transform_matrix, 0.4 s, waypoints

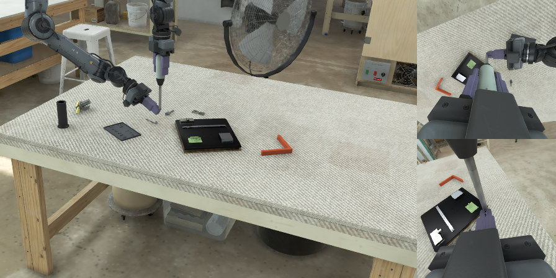R 448 -10 916, 83 32 -46, 36 -93 0, 2. L 462 -2 1082, 0 -1 -100, -100 0 0, 35. Base. Camera 1841 -1016 1663, -65 61 -45, 66 75 6
right matrix: 0.434 0.357 0.827 0.448 0.167 -0.934 0.315 -0.010 0.885 0.002 -0.465 0.916; gripper: 0.002
left matrix: 0.001 -1.000 0.001 0.462 -1.000 -0.001 -0.006 -0.002 0.006 -0.001 -1.000 1.082; gripper: 0.035
base: 0.000 0.000 0.000

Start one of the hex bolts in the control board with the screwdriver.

right matrix: 0.443 0.235 0.866 0.446 0.110 -0.972 0.207 -0.006 0.890 0.004 -0.456 0.917; gripper: 0.000
left matrix: 0.000 -1.000 0.005 0.462 -1.000 0.000 -0.003 0.000 0.003 -0.005 -1.000 1.081; gripper: 0.000
